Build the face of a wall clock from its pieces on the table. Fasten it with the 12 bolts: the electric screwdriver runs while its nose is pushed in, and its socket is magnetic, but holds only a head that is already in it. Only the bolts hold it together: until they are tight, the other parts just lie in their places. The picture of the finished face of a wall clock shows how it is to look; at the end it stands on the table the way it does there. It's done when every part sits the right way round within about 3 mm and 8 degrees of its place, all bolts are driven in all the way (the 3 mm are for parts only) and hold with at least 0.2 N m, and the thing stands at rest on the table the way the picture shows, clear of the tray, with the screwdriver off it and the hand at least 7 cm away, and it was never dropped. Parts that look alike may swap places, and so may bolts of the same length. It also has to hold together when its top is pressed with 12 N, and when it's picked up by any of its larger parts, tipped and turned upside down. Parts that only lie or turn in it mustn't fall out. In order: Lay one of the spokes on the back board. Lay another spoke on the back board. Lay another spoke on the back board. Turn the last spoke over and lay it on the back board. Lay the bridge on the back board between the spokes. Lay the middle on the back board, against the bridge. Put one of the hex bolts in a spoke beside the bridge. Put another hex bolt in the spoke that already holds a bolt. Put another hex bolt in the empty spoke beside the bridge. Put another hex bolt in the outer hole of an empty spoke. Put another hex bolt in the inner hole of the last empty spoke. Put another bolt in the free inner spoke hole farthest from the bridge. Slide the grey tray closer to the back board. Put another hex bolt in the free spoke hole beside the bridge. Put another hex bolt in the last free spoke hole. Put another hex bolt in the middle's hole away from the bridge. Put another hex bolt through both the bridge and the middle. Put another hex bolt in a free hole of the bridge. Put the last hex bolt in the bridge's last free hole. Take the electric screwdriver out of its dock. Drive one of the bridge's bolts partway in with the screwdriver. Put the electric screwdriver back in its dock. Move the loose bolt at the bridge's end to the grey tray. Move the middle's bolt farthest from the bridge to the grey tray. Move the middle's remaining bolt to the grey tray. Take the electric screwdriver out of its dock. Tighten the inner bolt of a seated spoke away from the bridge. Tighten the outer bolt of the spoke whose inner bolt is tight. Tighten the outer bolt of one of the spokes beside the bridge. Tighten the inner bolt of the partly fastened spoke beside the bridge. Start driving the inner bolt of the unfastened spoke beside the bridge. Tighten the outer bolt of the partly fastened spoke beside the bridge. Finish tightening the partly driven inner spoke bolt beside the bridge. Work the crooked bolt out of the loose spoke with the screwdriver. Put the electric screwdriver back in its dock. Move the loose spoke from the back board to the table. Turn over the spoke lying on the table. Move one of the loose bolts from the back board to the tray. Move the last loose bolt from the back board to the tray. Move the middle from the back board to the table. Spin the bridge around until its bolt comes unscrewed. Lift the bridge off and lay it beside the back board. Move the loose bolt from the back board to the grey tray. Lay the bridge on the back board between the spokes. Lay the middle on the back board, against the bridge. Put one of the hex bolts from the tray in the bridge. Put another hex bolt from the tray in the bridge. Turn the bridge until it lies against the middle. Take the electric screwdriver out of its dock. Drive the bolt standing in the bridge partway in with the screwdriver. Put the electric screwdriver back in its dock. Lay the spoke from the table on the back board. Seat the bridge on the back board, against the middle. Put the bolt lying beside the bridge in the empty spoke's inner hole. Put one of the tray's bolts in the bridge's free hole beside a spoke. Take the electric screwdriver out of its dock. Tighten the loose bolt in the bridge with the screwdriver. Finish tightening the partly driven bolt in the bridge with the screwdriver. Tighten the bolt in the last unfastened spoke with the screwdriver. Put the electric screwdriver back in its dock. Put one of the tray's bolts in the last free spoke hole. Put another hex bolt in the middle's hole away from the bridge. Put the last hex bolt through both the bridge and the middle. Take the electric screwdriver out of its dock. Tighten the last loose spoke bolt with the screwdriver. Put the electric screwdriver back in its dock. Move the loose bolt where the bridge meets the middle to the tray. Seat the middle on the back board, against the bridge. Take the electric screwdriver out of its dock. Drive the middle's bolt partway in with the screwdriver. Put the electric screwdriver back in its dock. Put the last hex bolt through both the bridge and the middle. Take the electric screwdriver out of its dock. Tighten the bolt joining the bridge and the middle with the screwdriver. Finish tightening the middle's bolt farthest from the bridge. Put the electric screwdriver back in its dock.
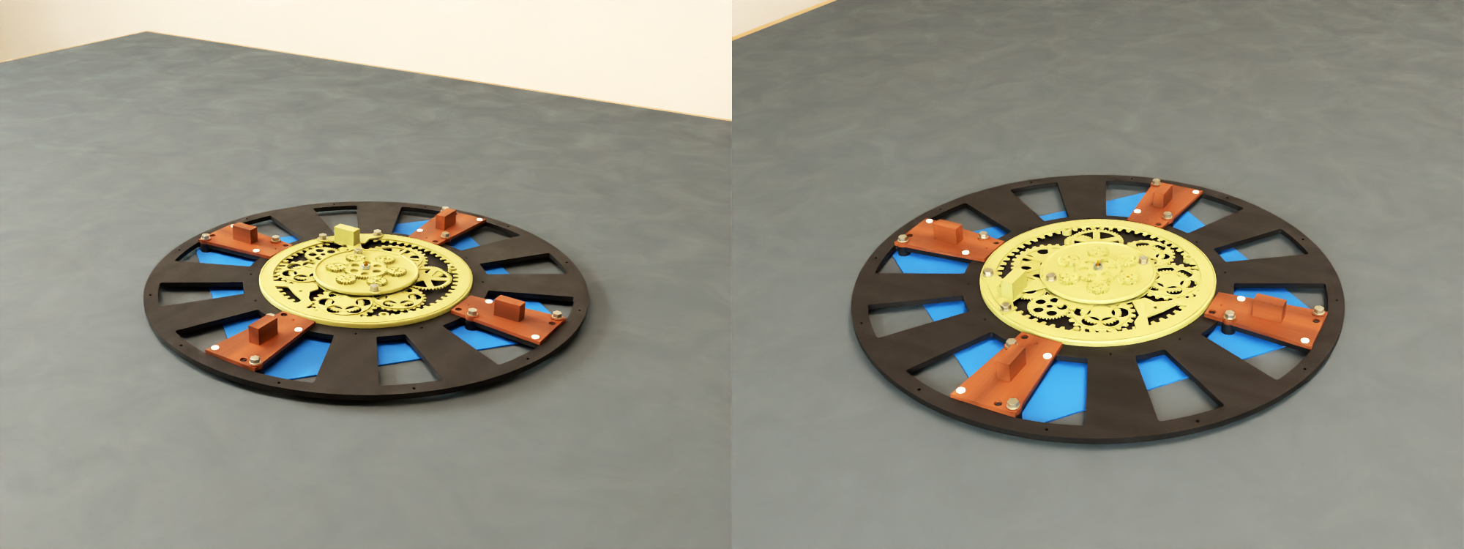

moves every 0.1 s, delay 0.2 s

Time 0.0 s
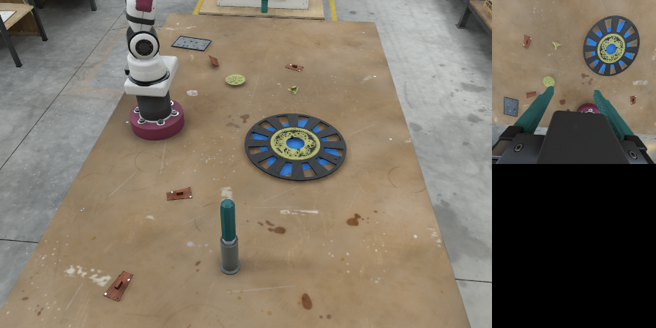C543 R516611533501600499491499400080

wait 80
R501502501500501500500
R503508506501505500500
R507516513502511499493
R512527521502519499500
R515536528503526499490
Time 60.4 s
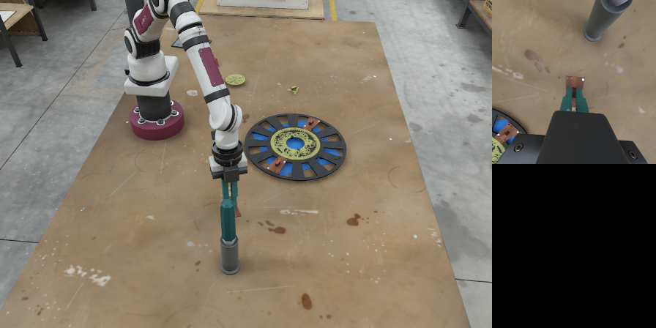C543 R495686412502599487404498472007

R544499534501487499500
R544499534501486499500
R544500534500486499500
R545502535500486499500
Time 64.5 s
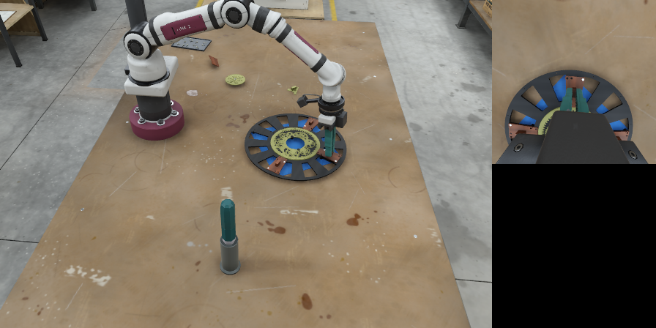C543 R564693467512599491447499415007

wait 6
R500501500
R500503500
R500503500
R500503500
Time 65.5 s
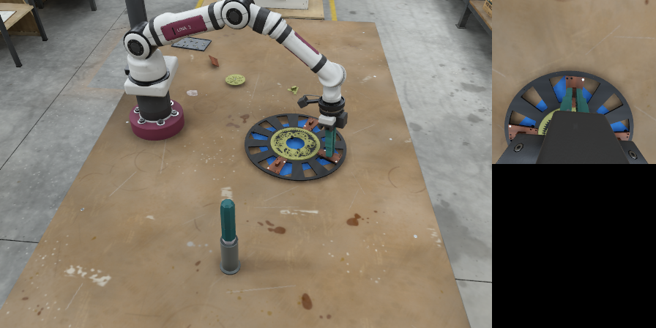C543 R564693467512599491447499415007

hold
hold
hold
hold
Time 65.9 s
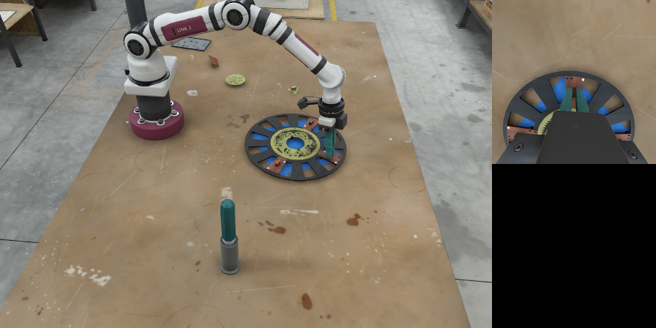C543 R564694467512599491447499415007

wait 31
R500501500500500500515
R500501500500500500510
hold
hold
hold
hold
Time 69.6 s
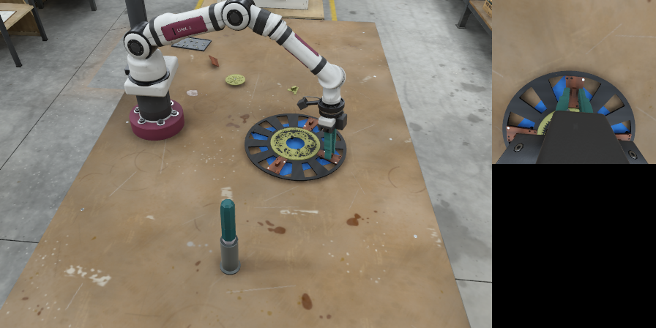C543 R564694467512599491447499415017

hold
R500497500
R500494500
R498487503500499500500
R495481507500499501505
R489482518500497502500
R481488530500495503509
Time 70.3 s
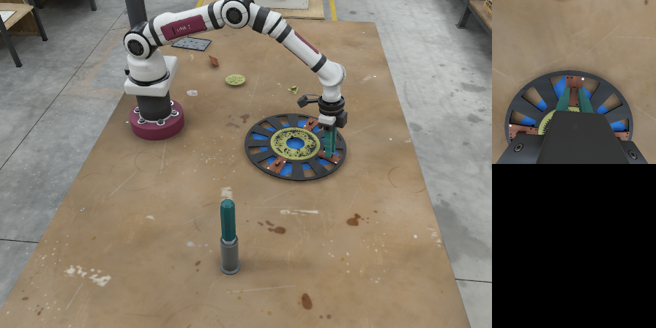C543 R564692467512599491447499415017

R475494539500494505500
R472497544500493506504
R470499547500493506500
R469499546500493505505
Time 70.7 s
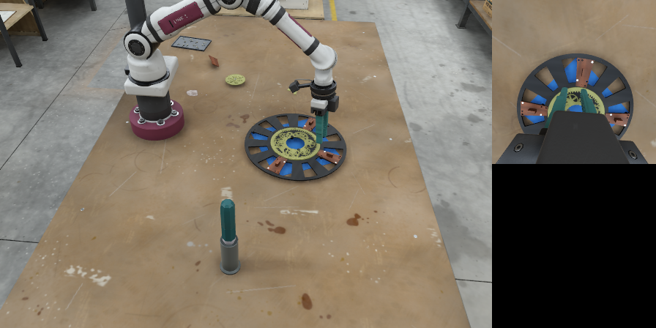C543 R557686478510599491453497412026

R469500546500493506500
R469500547501493506504
R469500548501492506500
R469499548501492506504
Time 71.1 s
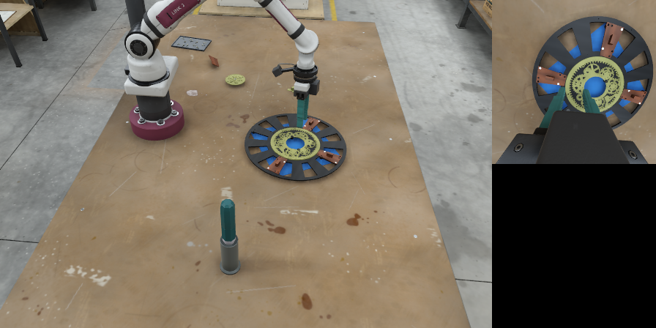C543 R544685497504599490463493408035

R470498548501493506500
R470497548501493506504
R469497548502493506500
R469498547502493506505
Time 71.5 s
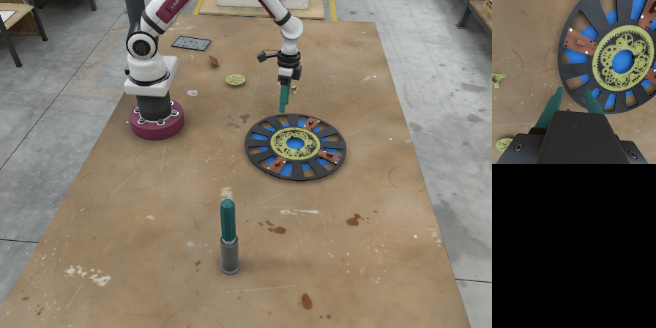C543 R533685514499600490472490404043

R470498547502493506500
R471498548502493506504
R470499548502493506500
R470500546502493505504
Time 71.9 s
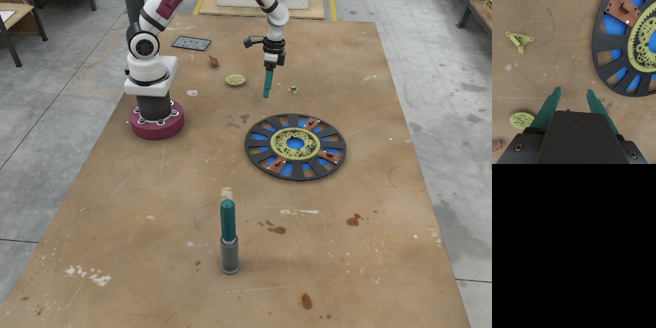C543 R519684536492599490484489402052

R469500546503493506500
R470500546503492506504
R470499547503493506500
R469499548503493506505
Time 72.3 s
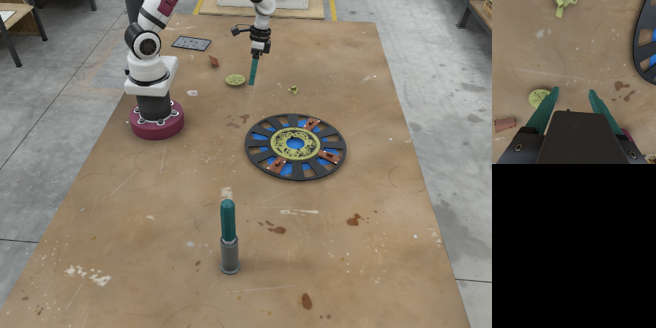C543 R506683555486599491495490401060

R469499548503493505500
R469498548503493505504
R470498548503493506500
R470498548503493506500
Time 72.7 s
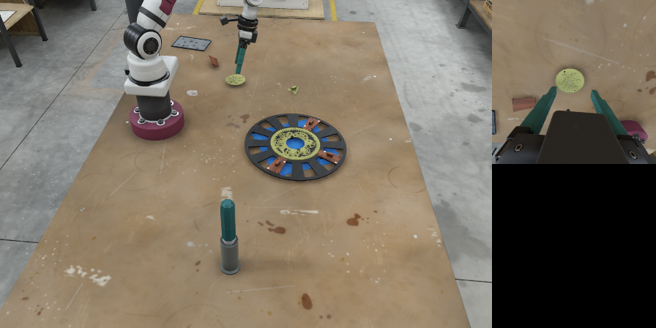C543 R493683574480598491506492401069

R470499547503494505500
R470499544504494505506
R476500535503495505500
R483500525503496503500
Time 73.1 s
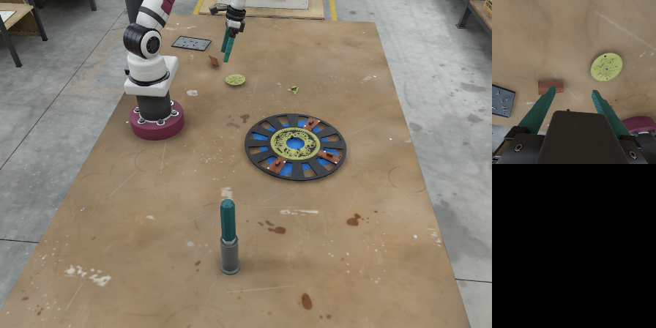C543 R481682593474596491517495402073

R491500514502498502500
hold
hold
R500500501
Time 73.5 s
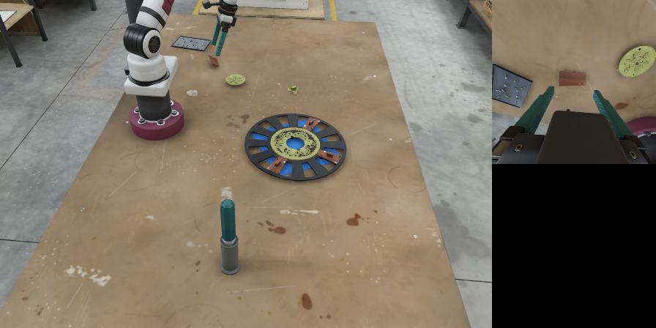C543 R473682604470595491523498403079

hold
hold
hold
hold
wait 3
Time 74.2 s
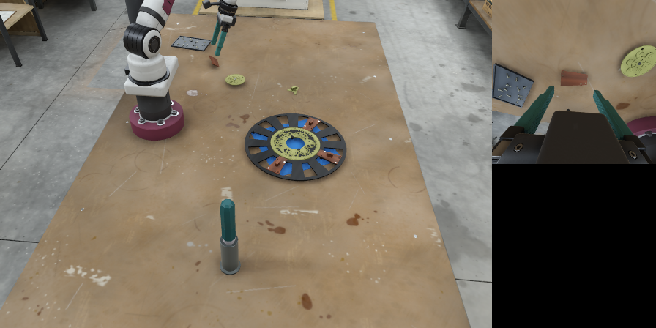C543 R473682604470595492522499403079

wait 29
R500501500500500499500
R498504500501500496500
R497506499502499491500
R495509499503499486500
R494512499504499483500
R493513499504498482500
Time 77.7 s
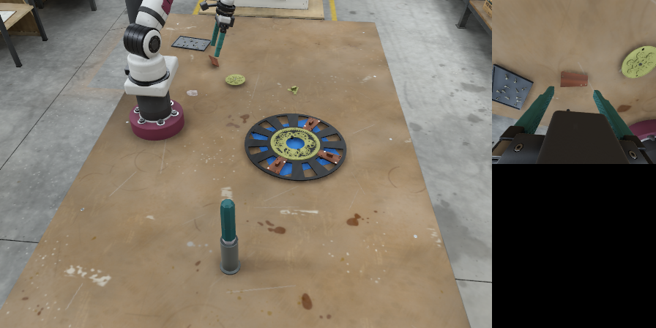C543 R472684604476597493523499403079

R494513498504498484500
R496513499503499489500
R498514500501499494500
R499512500
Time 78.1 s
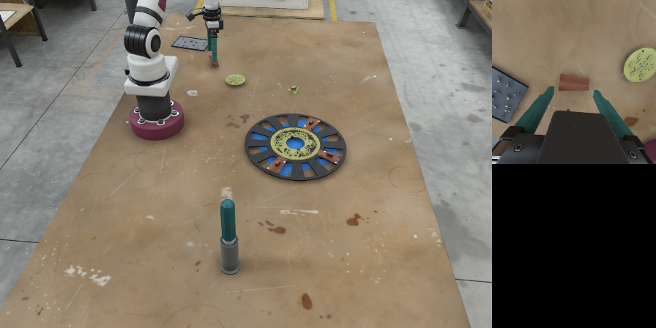C543 R469689604500600499525499403079

R500509500500500499497
R500505500
hold
R500500500500500500497
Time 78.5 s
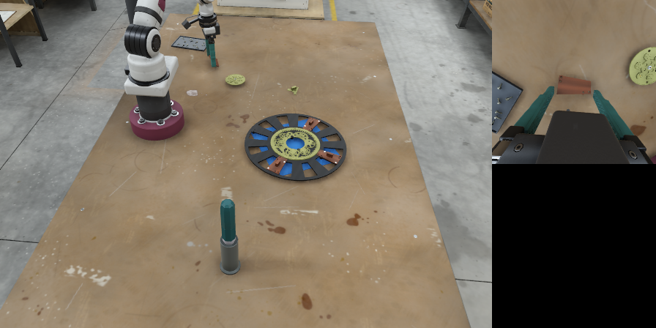C543 R469694604505600500526499403079

hold
R500500500500500500497
R500500500
R500500500500500500497
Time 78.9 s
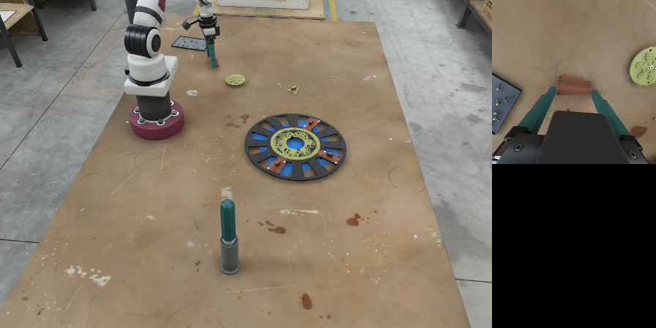C543 R469694604506600500525499403073

hold
R500500500500500500497
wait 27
R500496500
R501488500
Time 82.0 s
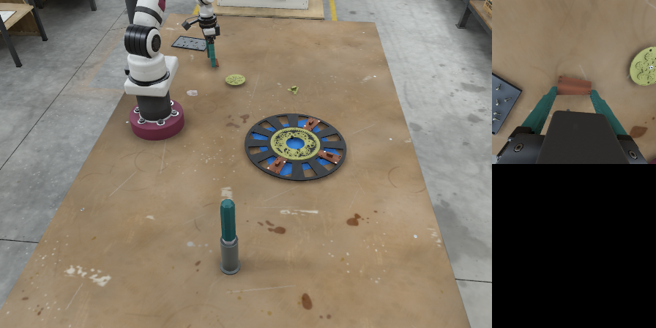C543 R469694604506600500525499403067

R503479497499497500500
R509472489496492498500
R516469478491484495500
R524473466486476493500
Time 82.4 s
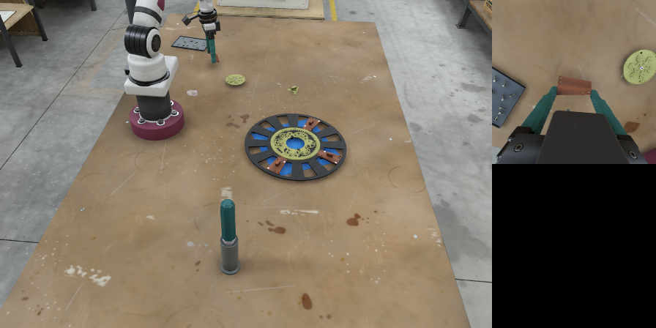C543 R470688603506600500528498404067

R530478458481470493500
R532480456478468494500
R533482457477469495500
R534487457476469496500
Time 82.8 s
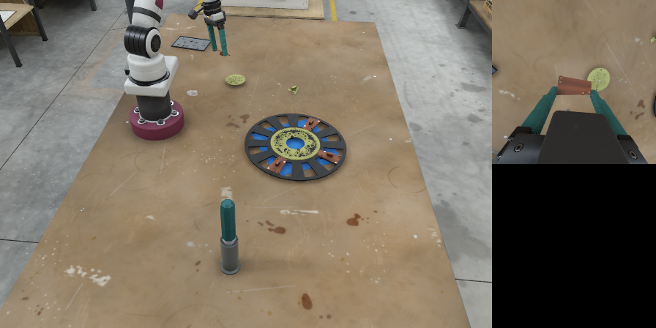C543 R480677589518597484559477423067

R534491457474470498500
R535493459473471499500
R536497461472472501500
R537501463471473503500
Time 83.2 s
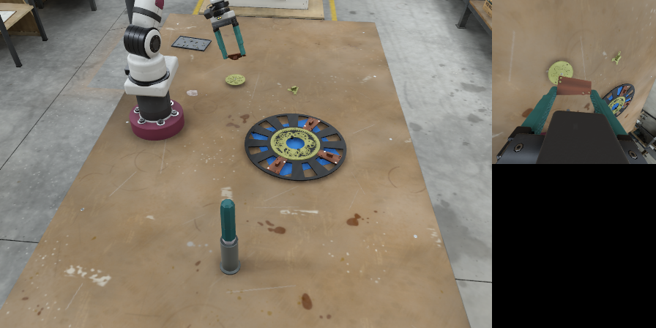C543 R495672572533588464583455466067

R538505464470475504500
R538508464469476506500
R538511464468478507500
R537513464467479508500
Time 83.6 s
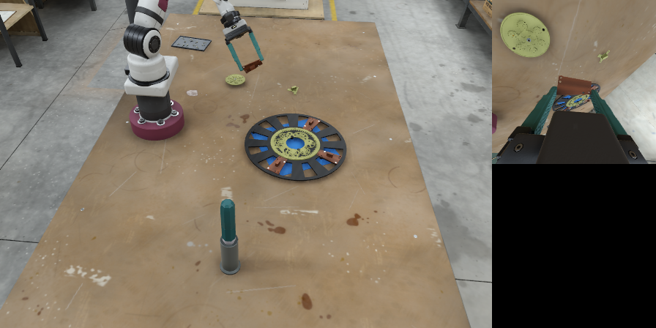C543 R510673558545571447589457518067

R536516465468481509500
R533518469471485509500
R527520477477489507500
R515522487487493504500
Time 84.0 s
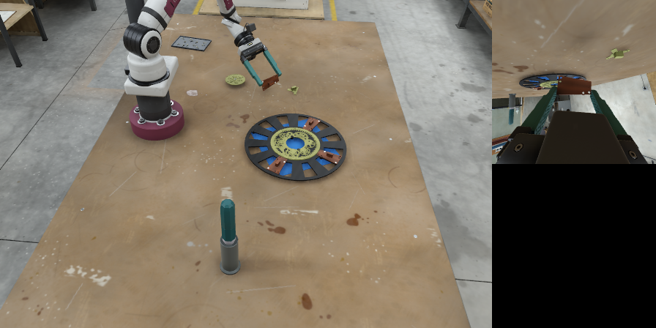C543 R525679544554550433582486556067

R506522495494497501500
R500518500
R498514503500499500500
R496510506
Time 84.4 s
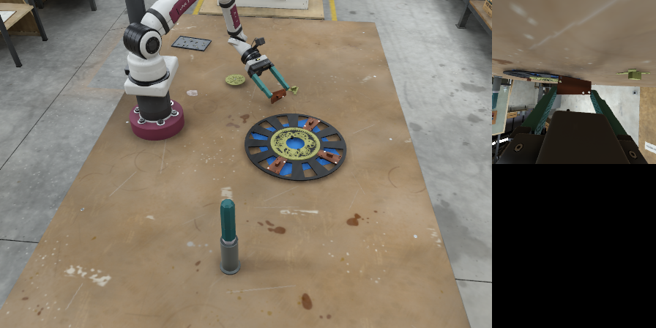C543 R531688539557540429578500563067

R495507508
R495507508
R496509506
R497509504
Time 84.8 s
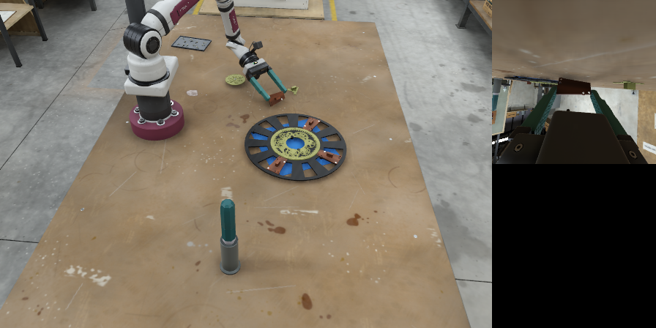C543 R529692542558540429578500563067

R497508503
R498507502
R499505502500500500497
hold
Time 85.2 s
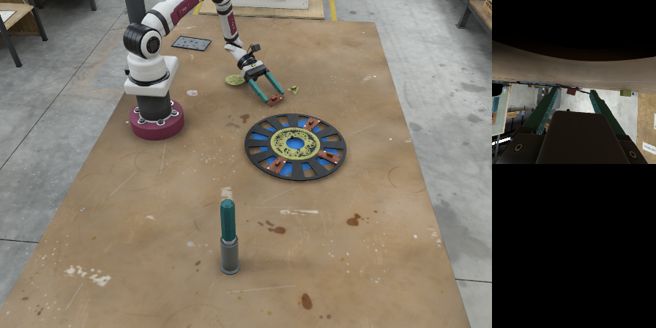C543 R528695543558540429578500563064

R500500500
hold
R501500499501500500497
hold
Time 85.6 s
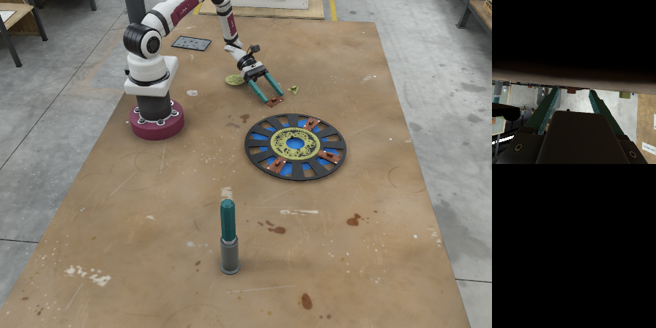C543 R527696544558540429577500563061

R500500500500500500497
hold
R500500500500500500497
hold
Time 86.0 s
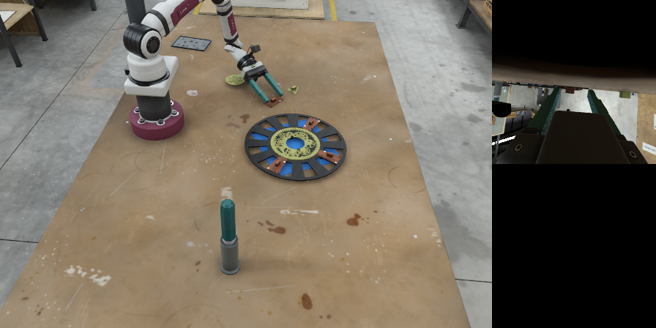C543 R528696543558541429577500563055

R500500500500500500497
hold
R500500500500500500497
hold
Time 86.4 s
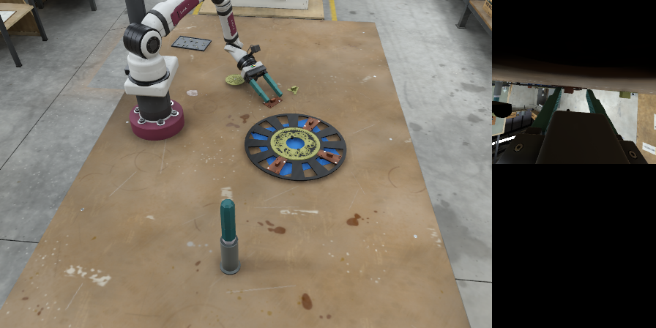C543 R528696543558541429577500563049

R500500500500500500497
hold
R500500500500500500497
hold
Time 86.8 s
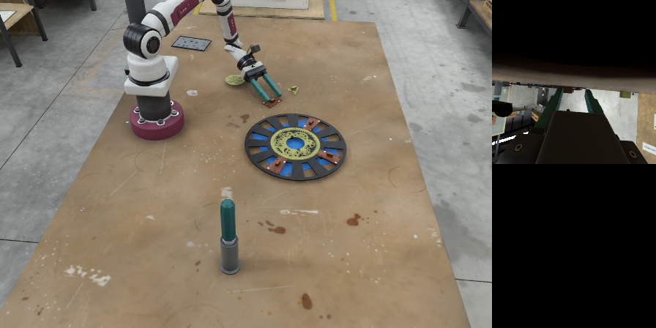C543 R527696543558540429578500563043

R500500500500500500497
hold
R500500500500500500497
hold
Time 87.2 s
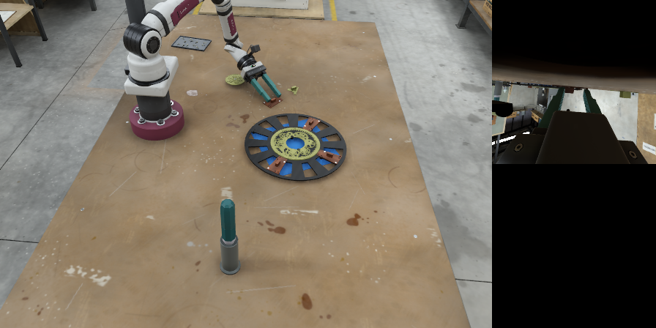C543 R527696543558540429578500563037

R500501500500500500497
R500501500
R500501500500500500497
hold
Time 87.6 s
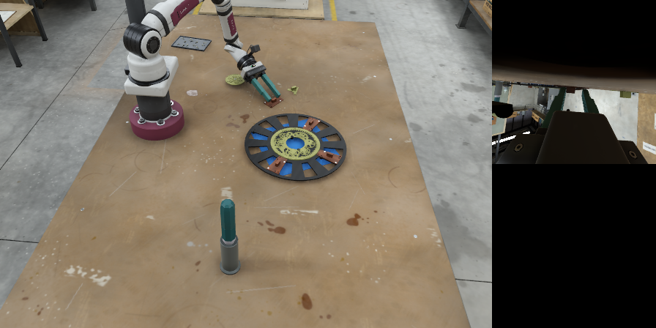C543 R527696543558540429578500563032

R500500500500500500497
hold
R501500500500500501497
R500500500
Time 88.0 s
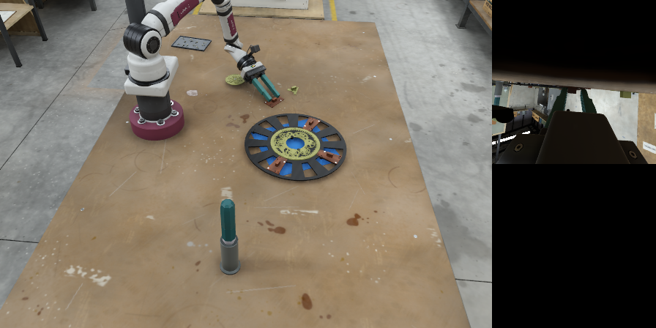C543 R527696543558540429578500563026

R500500500500500500497
hold
R500500500500500500497
hold
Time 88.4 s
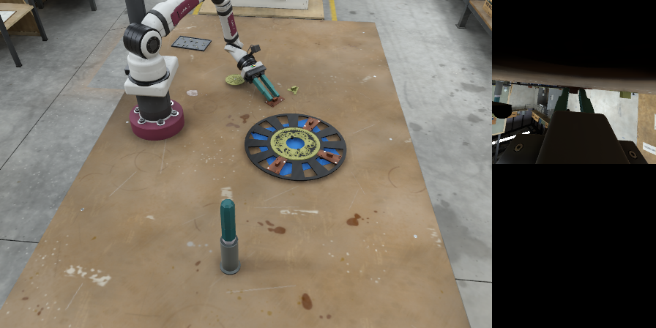C543 R528696543557540429578500563020

R500500500500500500497
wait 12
R500500500500500500540
R500500500500500500540
R500500500500500500540
R500500500500500500540
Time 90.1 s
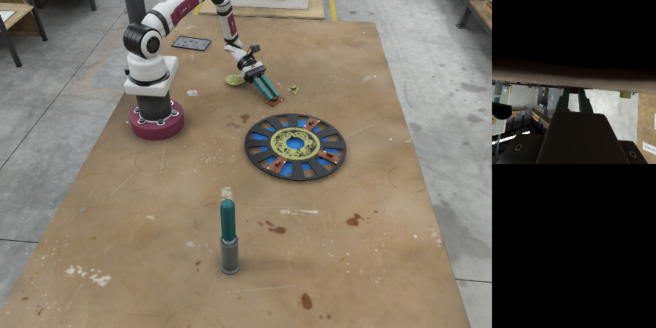C543 R527696543557540429578500563017

R500501500500500500534
hold
hold
R500500500
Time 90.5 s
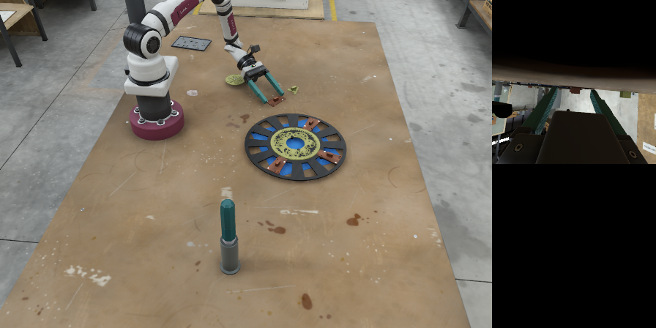C543 R527696543558540429578500563073

hold
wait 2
R500496501
R498491502
R496486501502502500500
